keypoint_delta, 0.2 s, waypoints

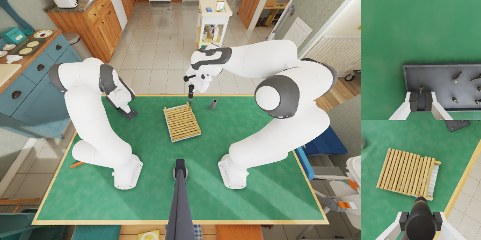R 80 616 617, -40 89 -23, -50 0 87, 36. L -505 878 620, 0 100 0, 80 0 -61, 12. Head 0 60. Camera 1656, 0 87 50, 100 0 0

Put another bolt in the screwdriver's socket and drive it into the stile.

R501503500495500509505500491 L501503500 E500500
